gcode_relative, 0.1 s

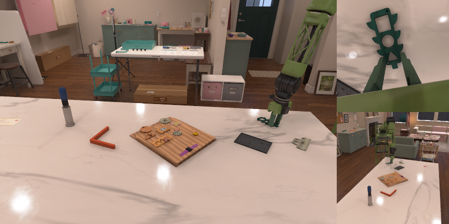R 877 18 5, 0 -7 -100, -100 -6 0, 38. Base. Camera 1779 726 593, -35 -82 -45, -92 39 0

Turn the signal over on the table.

G91 G1 X0.5 Y0.6 Z-0.3 A0.9 B0.1 C0.0 S34.2
